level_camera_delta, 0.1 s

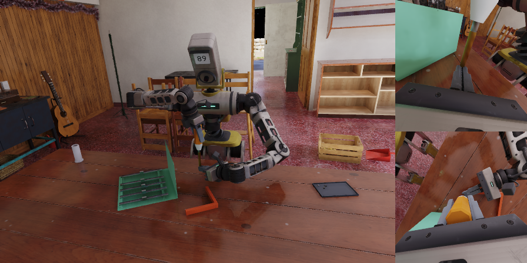R -21 432 1012, 23 97 13, 51 -1 -86, 33. L -18 579 1001, -67 24 70, 73 0 69, 2. Base. Camera 1417, -2 37 93, 100 6 0

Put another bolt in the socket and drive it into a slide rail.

R500498500500500500490 L500500500500500500498
